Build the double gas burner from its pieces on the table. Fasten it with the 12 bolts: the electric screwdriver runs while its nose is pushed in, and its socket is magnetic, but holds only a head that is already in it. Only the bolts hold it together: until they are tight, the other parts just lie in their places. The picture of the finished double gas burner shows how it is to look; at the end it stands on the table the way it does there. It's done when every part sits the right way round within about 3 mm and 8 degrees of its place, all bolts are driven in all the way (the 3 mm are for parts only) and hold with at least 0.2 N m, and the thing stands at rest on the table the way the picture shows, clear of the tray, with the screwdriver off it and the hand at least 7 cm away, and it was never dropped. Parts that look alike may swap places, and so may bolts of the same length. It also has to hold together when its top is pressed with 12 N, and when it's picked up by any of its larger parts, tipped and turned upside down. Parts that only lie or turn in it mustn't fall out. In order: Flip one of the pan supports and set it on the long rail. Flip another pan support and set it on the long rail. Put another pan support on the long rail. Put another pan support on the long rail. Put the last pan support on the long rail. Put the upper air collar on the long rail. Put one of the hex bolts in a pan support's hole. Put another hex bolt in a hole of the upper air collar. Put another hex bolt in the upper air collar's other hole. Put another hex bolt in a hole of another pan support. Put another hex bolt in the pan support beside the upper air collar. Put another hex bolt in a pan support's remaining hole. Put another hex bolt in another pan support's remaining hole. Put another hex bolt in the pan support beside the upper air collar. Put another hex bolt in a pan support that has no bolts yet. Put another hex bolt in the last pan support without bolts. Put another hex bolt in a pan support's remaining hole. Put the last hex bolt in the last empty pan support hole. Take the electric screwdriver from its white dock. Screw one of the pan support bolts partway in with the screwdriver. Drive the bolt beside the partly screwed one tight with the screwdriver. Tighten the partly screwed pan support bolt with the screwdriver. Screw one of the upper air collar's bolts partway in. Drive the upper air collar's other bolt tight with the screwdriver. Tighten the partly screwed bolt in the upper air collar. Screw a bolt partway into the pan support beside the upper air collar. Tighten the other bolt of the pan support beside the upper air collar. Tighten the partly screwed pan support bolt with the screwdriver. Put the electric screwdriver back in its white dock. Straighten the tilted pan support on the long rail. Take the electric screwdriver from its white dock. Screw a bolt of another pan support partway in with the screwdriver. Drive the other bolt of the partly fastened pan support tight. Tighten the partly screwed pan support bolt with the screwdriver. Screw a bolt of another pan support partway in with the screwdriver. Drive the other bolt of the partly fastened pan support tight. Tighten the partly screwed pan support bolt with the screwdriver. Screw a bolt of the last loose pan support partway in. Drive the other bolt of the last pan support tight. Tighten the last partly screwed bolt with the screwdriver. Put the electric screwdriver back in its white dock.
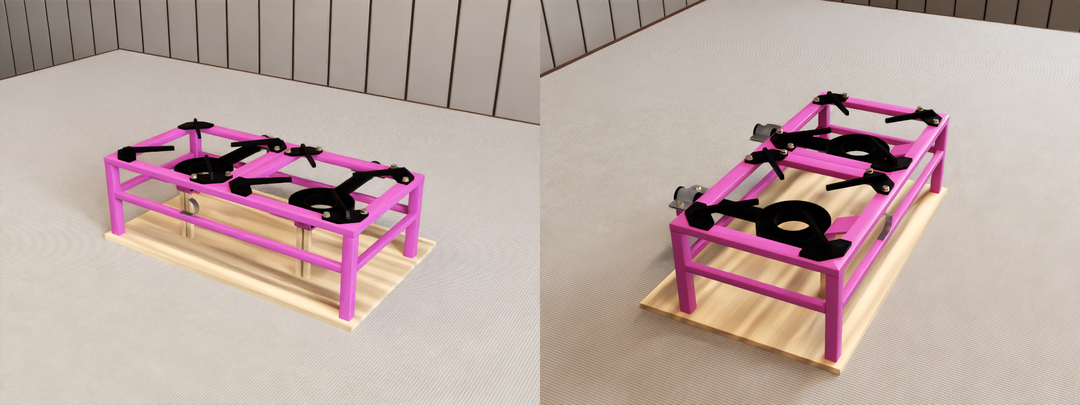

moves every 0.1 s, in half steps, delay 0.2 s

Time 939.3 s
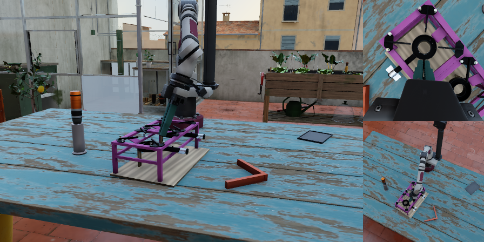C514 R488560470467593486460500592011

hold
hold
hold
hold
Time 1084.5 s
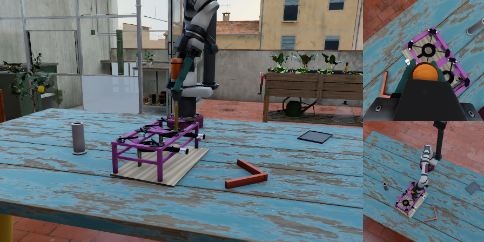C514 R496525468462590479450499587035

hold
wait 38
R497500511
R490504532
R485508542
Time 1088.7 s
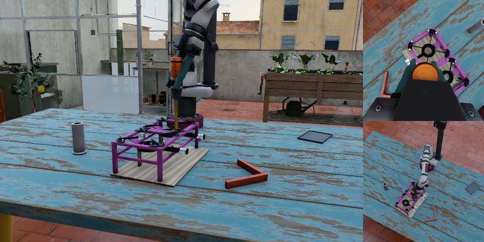C514 R496525468462590479450499587035

R485510535
R490510524
R496506509
R498502501
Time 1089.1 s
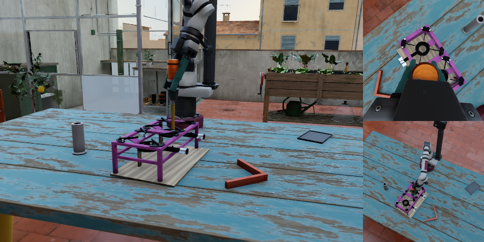C514 R493527476462590478450500587035

R500500500
hold
hold
hold
hold
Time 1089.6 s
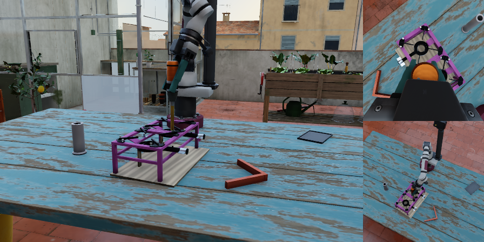C514 R493528477462590479451499587035

R499498498
hold
R498496499
hold
R500498500
hold
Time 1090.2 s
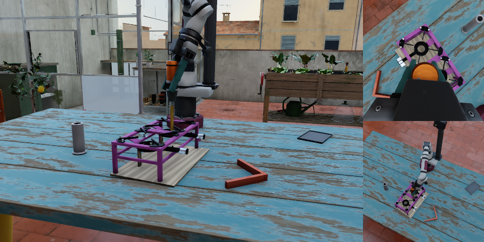C514 R492528476462590479451499587035

hold
R502498501
hold
R502498499
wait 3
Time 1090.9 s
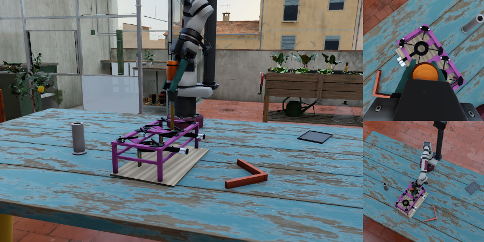C514 R493528476462590479451499587035

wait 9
R498502501
R498506501
R499508502
R499508502
R498508501
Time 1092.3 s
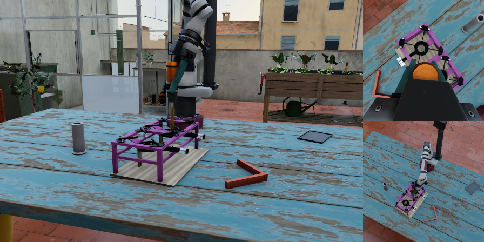C514 R492528476462590479451499587035

R498508501
hold
hold
hold
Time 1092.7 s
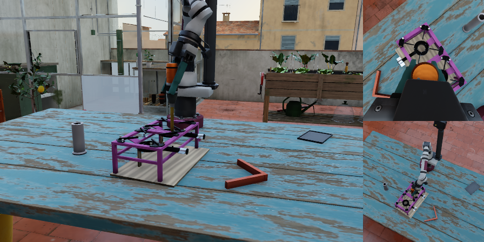C514 R492529476462590479451500587035

R498506501
hold
hold
hold
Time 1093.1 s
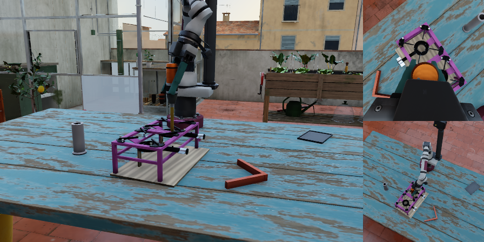C514 R492530476462590479451500587035

R498506501
R500506500
hold
R500506500
